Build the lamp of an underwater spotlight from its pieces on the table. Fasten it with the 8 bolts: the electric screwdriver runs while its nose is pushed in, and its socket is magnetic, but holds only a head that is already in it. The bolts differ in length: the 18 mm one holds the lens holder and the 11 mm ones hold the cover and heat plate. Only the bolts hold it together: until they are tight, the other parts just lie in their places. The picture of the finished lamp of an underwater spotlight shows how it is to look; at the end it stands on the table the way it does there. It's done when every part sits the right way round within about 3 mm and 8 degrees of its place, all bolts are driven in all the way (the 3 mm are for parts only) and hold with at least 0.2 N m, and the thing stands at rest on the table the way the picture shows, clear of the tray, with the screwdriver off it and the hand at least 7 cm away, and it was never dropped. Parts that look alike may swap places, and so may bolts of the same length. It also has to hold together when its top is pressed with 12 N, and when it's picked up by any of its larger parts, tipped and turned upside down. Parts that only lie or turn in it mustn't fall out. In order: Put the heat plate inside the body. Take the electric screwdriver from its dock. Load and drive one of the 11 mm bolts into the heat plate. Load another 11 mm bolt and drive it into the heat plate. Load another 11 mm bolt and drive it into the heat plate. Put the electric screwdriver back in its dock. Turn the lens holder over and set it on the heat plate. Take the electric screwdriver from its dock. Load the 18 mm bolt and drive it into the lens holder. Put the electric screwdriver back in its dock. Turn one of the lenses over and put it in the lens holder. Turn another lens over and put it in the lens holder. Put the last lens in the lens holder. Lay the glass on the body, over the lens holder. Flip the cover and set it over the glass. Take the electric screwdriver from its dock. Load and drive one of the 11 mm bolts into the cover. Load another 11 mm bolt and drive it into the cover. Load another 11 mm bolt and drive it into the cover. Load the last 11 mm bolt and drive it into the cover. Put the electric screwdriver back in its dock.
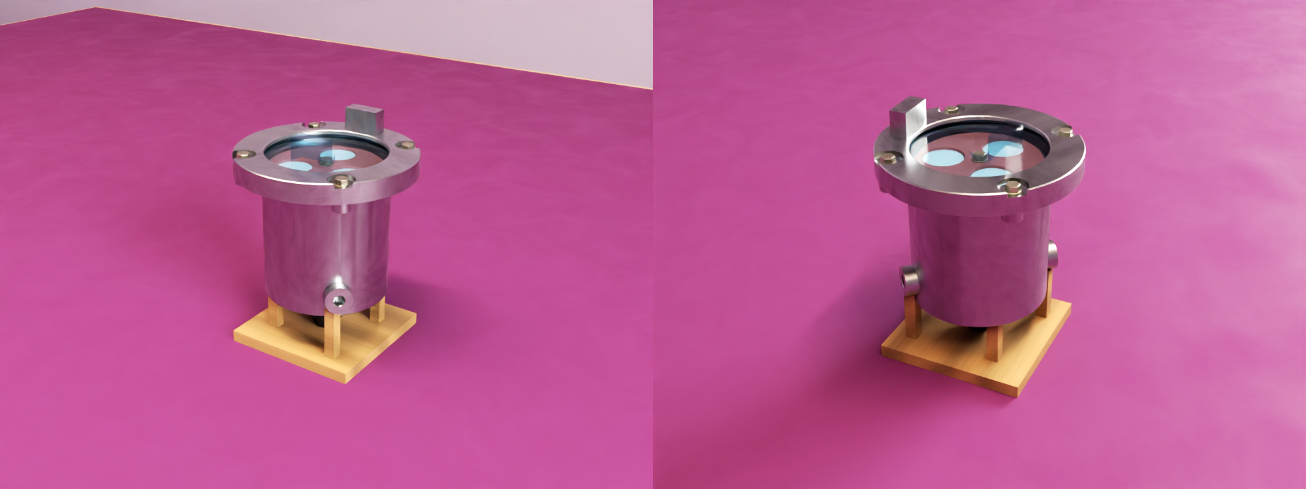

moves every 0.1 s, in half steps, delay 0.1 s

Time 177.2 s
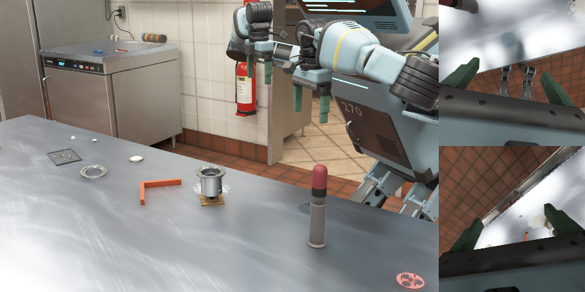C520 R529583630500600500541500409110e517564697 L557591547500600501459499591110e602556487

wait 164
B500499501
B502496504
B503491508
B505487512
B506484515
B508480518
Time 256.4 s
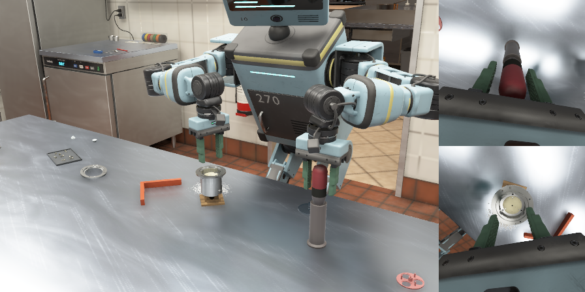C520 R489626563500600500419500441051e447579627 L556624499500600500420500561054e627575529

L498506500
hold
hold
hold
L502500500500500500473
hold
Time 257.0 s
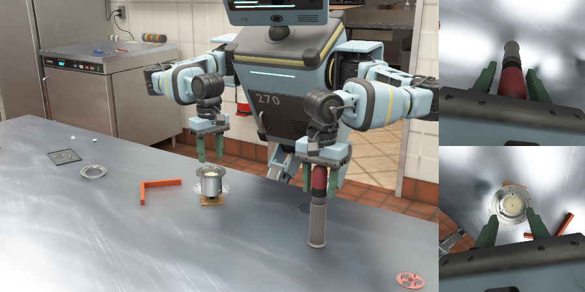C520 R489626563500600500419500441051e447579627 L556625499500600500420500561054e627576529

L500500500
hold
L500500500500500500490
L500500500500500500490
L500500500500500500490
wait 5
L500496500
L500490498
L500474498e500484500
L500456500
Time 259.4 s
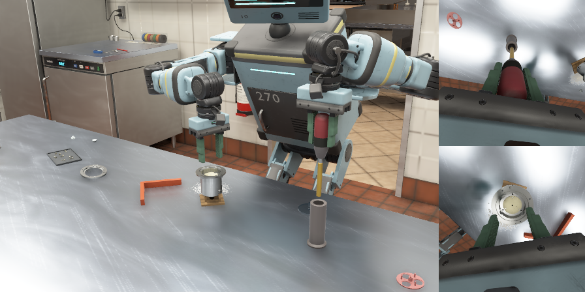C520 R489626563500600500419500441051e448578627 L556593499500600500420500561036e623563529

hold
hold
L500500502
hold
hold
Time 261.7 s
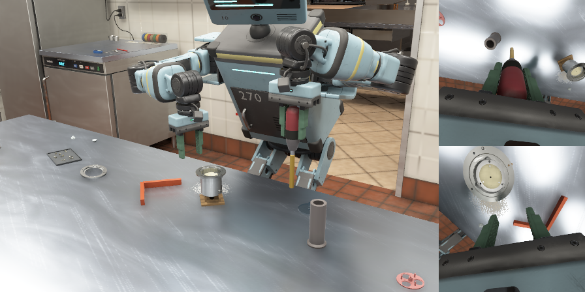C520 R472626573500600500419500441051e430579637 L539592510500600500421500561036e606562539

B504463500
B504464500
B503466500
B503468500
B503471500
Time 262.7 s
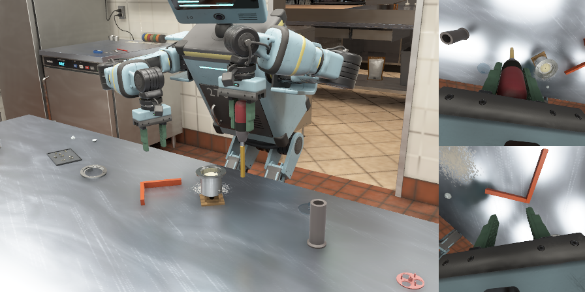C520 R444626590500600500419500441051e402579654 L510592527500600500420500561036e577562557

hold
hold
hold
hold
hold
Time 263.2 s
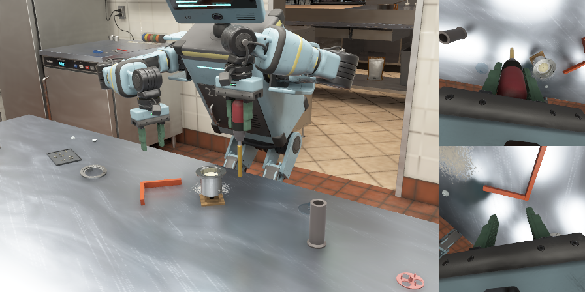C520 R443626591500600500419500441051e401579655 L510592528500600500420500561036e576562558

hold
hold
hold
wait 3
R496500503500500500504
R487502508
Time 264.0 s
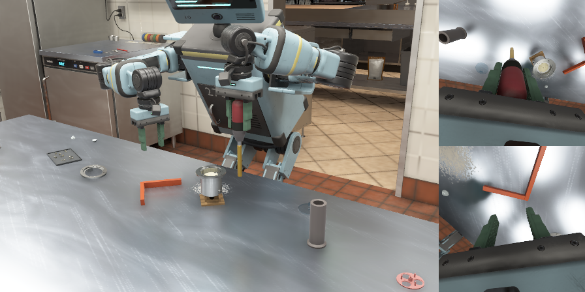C520 R443626591500600500419500441051e401579655 L509592528500600500420500561036e576562558

R475504518500500500504
R454504532
R436506544500500500506
R424510555
R418512559500500500506
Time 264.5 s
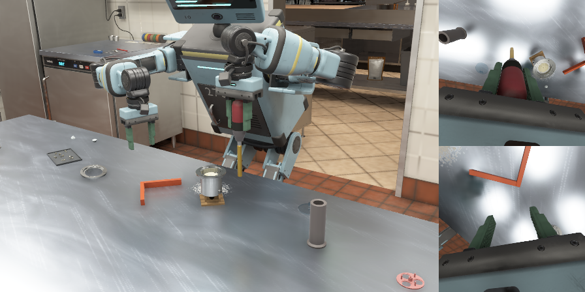C520 R431627599500600500419500441063e393580663 L509592528500600500420500561036e576562558

R414512560
R414512558500500500505
R414512556
R416512556502500500506
R418512556
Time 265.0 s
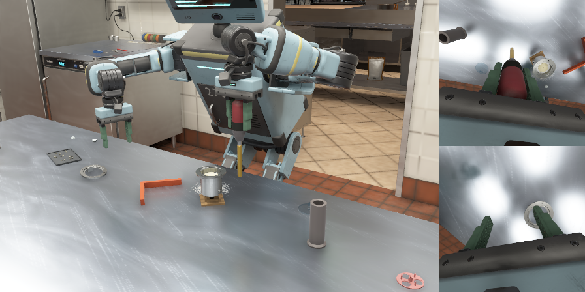C520 R407631615500600499420500441080e381582685 L509592528500600500420500561036e576562558

R420512557500500500506
R420512559500500500500
R420510559500500500506e489492571
R418508557
R418508556500500500506
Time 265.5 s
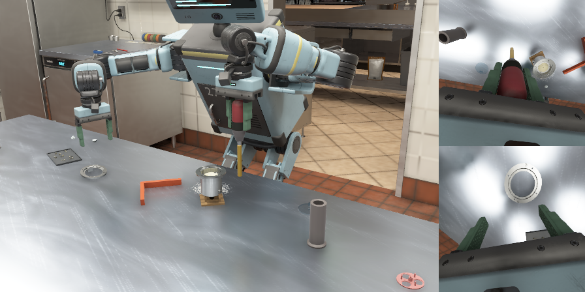C520 R385634631500600500420500441092e376582706 L509591528500600500420500561036e576561558

R418510556
R416510558502500500506
R416510560
R418508557500500502505
R421506551
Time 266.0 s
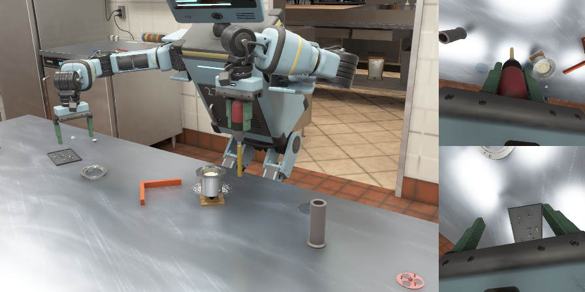C520 R362636647501600500420501440109e376582721 L509592528500600500420500561036e576561558

R432504543
R452504532
R475502520
R489500510
hold
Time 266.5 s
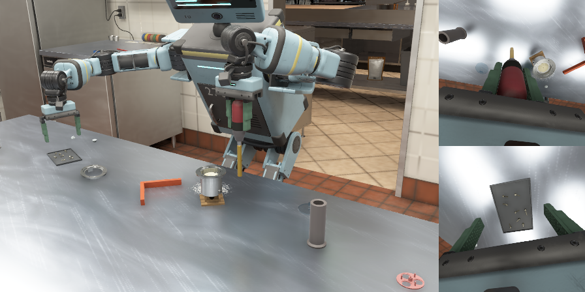C520 R349637656500600500420500440109e377581727 L509592528500600500420500561036e576561558

hold
hold
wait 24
R500496500
R500490500
R500482500500498500496
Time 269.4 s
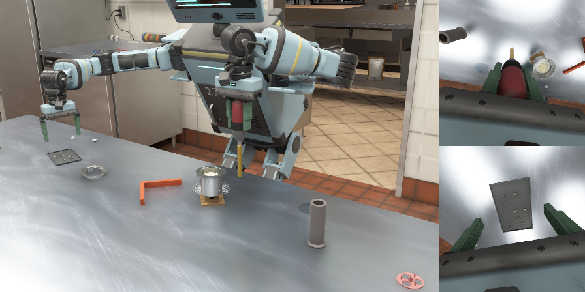C520 R348637656500600500420500441109e377581728 L509592528500600500420500561036e576561558

R498474498500492500500
R495482497500478500475
R495504493500456500500e499494492
R492530489500434500460
R489552483500416500464
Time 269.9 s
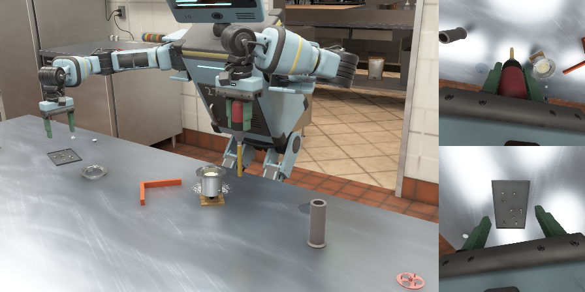C520 R347634654500600500437500422073e376580727 L509591528500600500420500561036e576561558

R491566481500412500460
R492564485500418500465
R494558489500434500473
R497552494500458500500
R500540498500480500500
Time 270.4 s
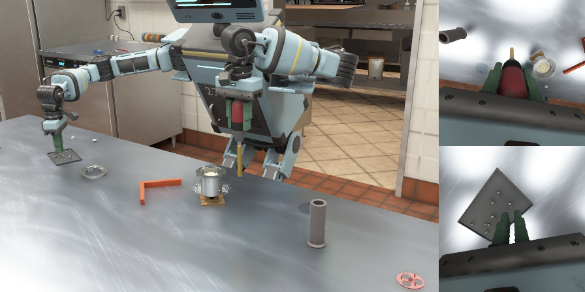C520 R345651650500600501503501400010e376585721 L509592528500600500420500561036e576561558

R500524500
R500512502498498500500
hold
R500500500
hold
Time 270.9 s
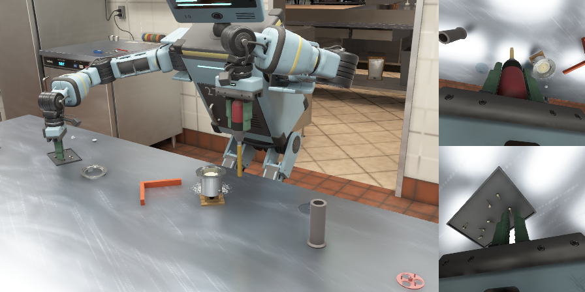C520 R345656650500600500509500400010e377587720 L509591528500600500420500561036e576561558

R500500500
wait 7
R498504502
R498506502
R498510502
R500512502
R502510500
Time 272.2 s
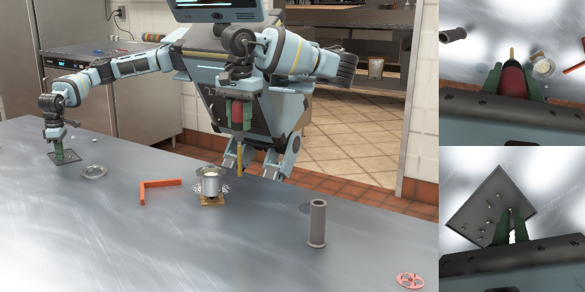C520 R345658651500600500509500400010e377588720 L509592528500600500420500561036e576561558

R502506500
hold
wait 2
R500502500
R500502500502500500503
R500502500500500500503
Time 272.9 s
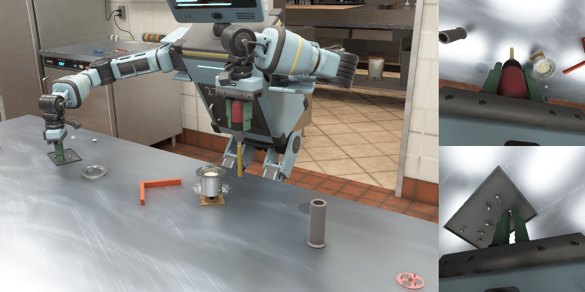C520 R345658651500600500509500400011e377588720 L509592528500600500420500561036e576561558

R500502500500500500495
hold
hold
hold
R500502502500500500495
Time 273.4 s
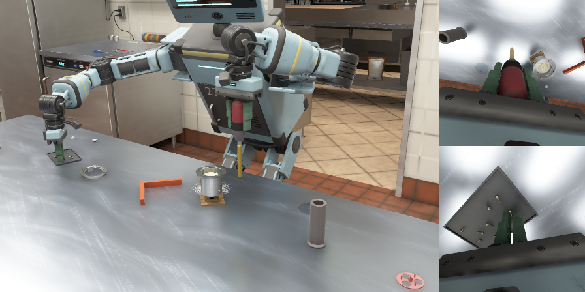C520 R345658651500600500509500400005e377588720 L509592528500600500420500561036e576561558

hold
hold
hold
hold
hold
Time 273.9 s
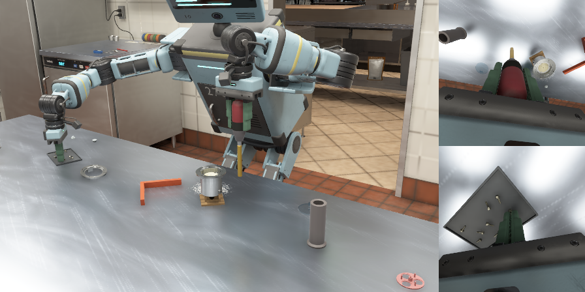C520 R345658651500600500509500400002e377588720 L509592528500600500420500561036e576561558

hold
hold
hold
hold
hold
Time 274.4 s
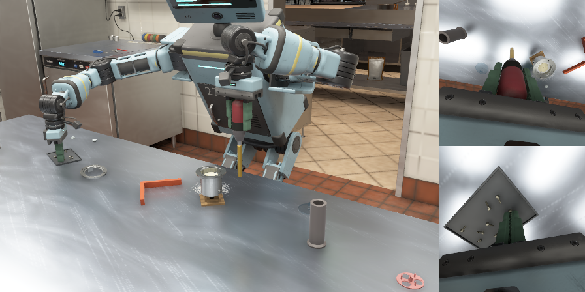C520 R345658651500600500509500400002e377588720 L509592528500600500420500561036e576561558

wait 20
R500500500 L498498502
R500494500 L493496509
R502482500 L485492519e494488501
R508466497497502496500 L471488533
R517458491497504492500 L459486549e480482499
R539458480494506485500 L449482561
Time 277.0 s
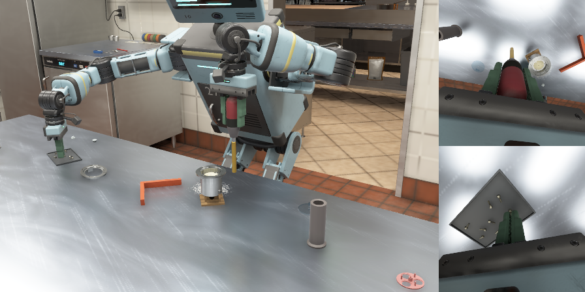C520 R347653650502600499508499400002e377587721 L505590533500600500420500560036e575560558

R566460469488510476500 L442480568e466466503
R587464464487514468500e497496509 L442484570
R599466460486516464500 L444482570
R600464452484516460500 L442480570e454476503
R599470450485516458500 L442484572
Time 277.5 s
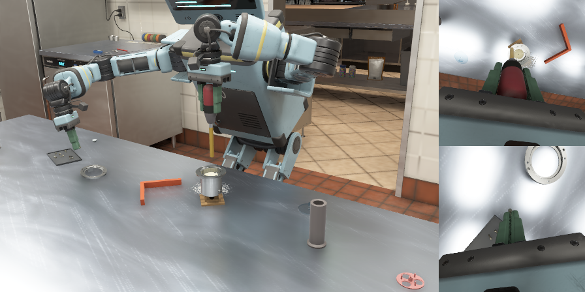C520 R368643641527595487494488401002e376585722 L489586552500600500420500561036e564553558

R600470452487514457500 L443484574
R602470454488514459500 L443482574
R604470451487514457500 L441478572e439472514
R604470451489514457500 L440478570
R600468454491512457500 L442480570
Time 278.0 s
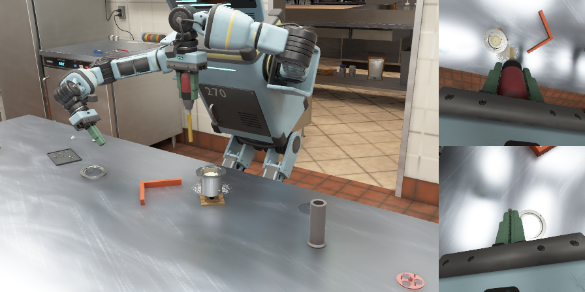C520 R395635628558576471475483405002e377589720 L473581572500600500420500560036e549547560

R600470456491510457500 L442484570500500502500
R598466456491510457500 L442482570e436476530
R598464456493510455500e505530481 L441482572
R597466458495508454500 L441480572
R594466457493508457500 L442480570
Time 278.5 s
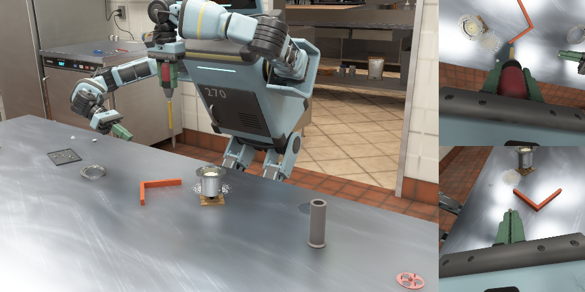C520 R423625616580545460460490409002e378597715 L457576592499600500420499560036e531541568

R591472459494506460500 L452492556
R583472465495504466500 L464502542
R566480469499502478500 L482512525
R549486476500502488500 L492520513
R532494485 L497518505
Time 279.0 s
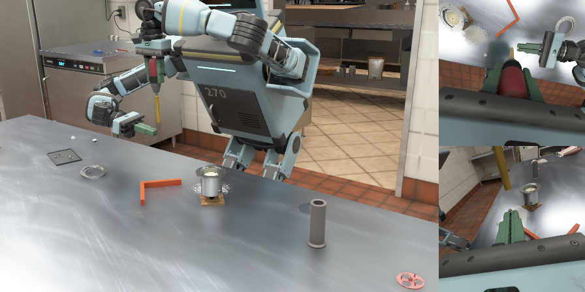C520 R444619606588518456455500411002e382607707 L447577604499600500420499560036e518539575

R517498493 L500512502
R506498497
hold
L500498498
hold
hold
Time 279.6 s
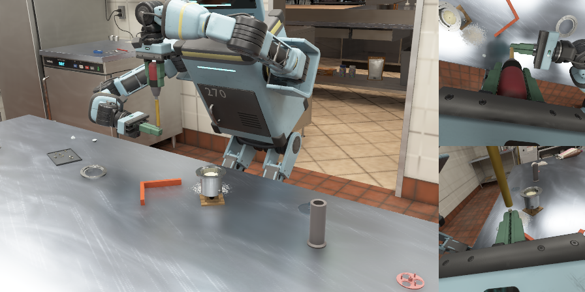C520 R448618604588517455455500411002e383608704 L447579604499600500420499560036e517540575

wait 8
L502502502
L502506502
L502508502e504498499
Re498494498 L504508501
L502506502
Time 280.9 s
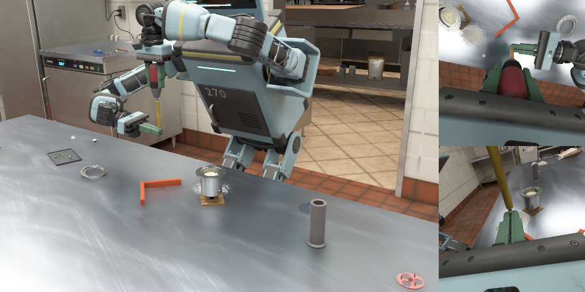C520 R448618604588517455455500411002e383609704 L447581604499600500420499560036e518540574

L502506500
L500508500
L500506500
L500506500
R500496500498500498500 L500508500
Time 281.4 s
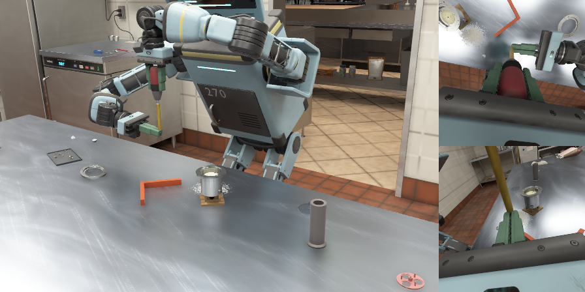C520 R448618604588518455455501411002e383608704 L448582604499600500420499560036e518541574

L500508500
hold
hold
L500504500
L500500500
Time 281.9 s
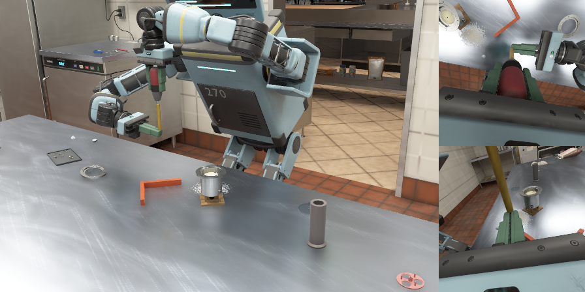C520 R448619604588517455454500411002e383608704 L448583604499600500420499560036e518541574

L500498500
L500496500
L502496500
L502496500
hold
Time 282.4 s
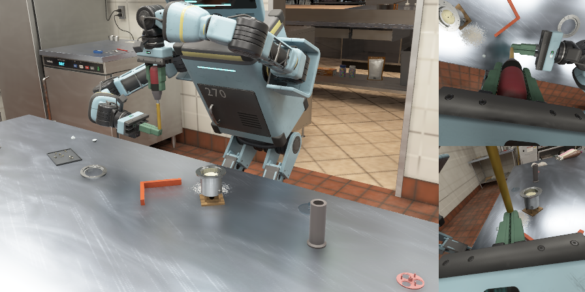C520 R448618604588517455455500411002e383608704 L448582604499600500420499560036e518541574

L500498500
hold
R500502500500500500515
R500502500500500500513
hold
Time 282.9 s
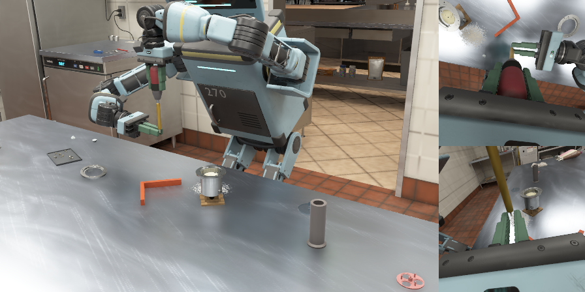C520 R448618604588516455455500411016e383608704 L448582604499600500420499560036e518541574

hold
hold
L500494500
L500488500
L500480500
L500474500
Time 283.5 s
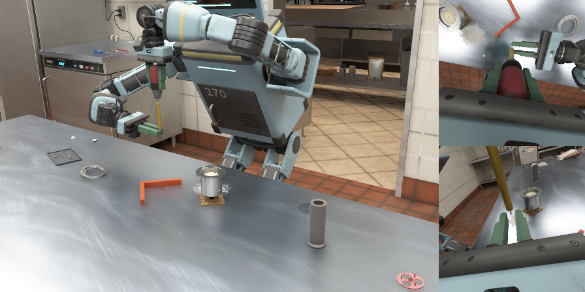C520 R448618604588516455455500411015e383608704 L448581604499600500420499560036e518540574

L500476500
L500482500
L500490500
hold
hold
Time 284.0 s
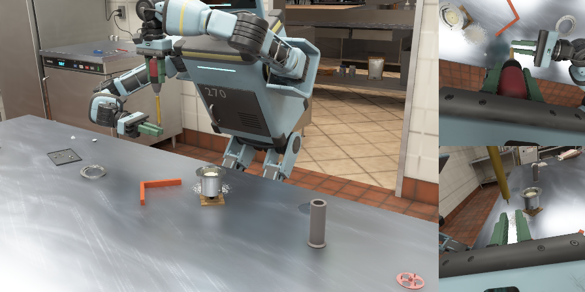C520 R448618604588516455455500411015e383608704 L448576604499600500420499560036e518538575

hold
hold
hold
hold
hold
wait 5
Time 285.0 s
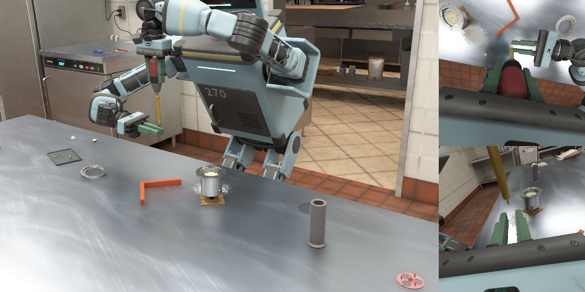C520 R448618604588516455455500411015e383608704 L448576604499600500420499560036e518538575

hold
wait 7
R494500503 L504498497
R483498509500500502500 L507500495
R461502520501500506500 L513504490
R438508532500498514503 L520508485
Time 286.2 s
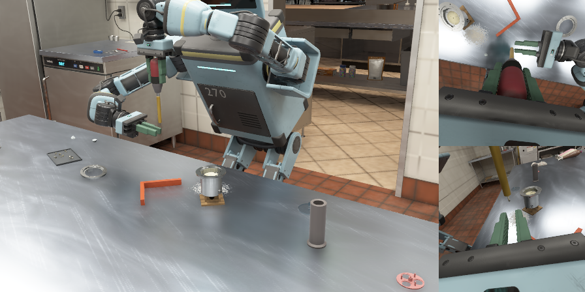C520 R445618605588517455455500411015e383608705 L449576603499600500420499560036e519539575

R421518541502496526500 L530512475
R412526546502496536495 L539516465502500498500e540508473
R409534549503492544500 L544516461
R407536549503490546500 L546516460502500498500
R407540549506490548500 L546516458
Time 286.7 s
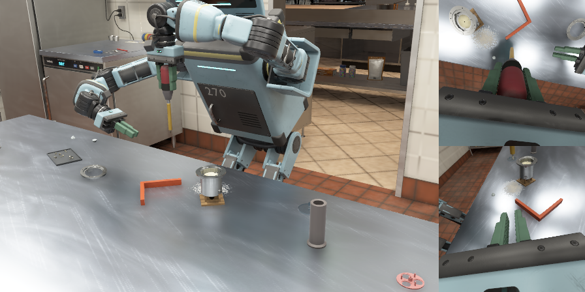C520 R422624617580544460461488409013e379598716 L458581595500600501420499560036e528541568

R405540551506488548500e492462526 L546518458
R403538552506486548500 L546518460502500498500
R405536553507484545500 L546520460
R405536551509484545500 L546520458
R405536549509484545503 L548518456e556514485
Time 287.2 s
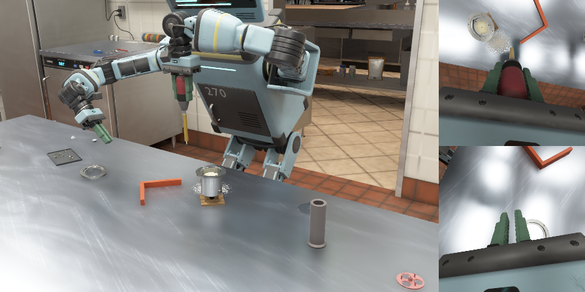C520 R396635632557577471480479404013e377590723 L471587583501600502420499560036e542547561

R403536550511482545500 L548516456502500498500
R403534550513480545494 L546516458
R401534550513480545500 L546518458502500498500
R405532549515480542500 L546518460
R410532549516482540500 L543518463
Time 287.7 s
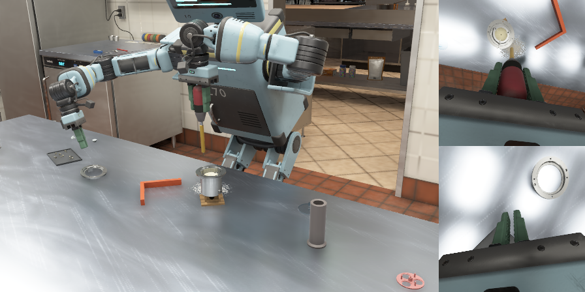C520 R369644646524596488505486401009e377586726 L484592571502600504420500560036e556552558

R418534543514484536500e498492502 L533518468
R438536530510486527500 L525518478502500498500e526508500
R464536516506492515500 L516516487
R485530508505496507500 L509510493
R496520503 L504506497
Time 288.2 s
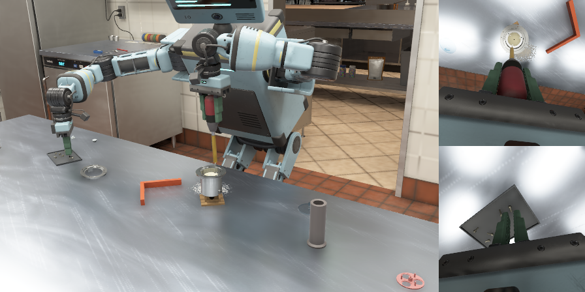C520 R352654654501600500518500402009e377586726 L492597565503600504420500561036e565556557

R500512498
L500500502
hold
L500498500
hold
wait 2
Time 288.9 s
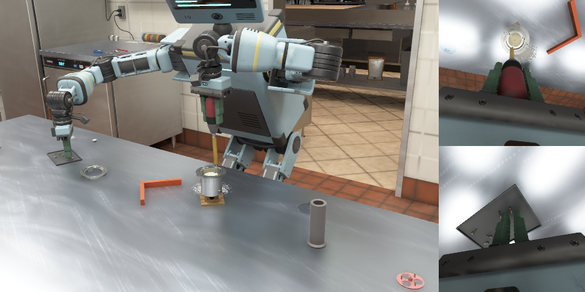C520 R352656654500600501519501402009e377587726 L492598565503600504420500560036e566557557

hold
hold
hold
hold
hold
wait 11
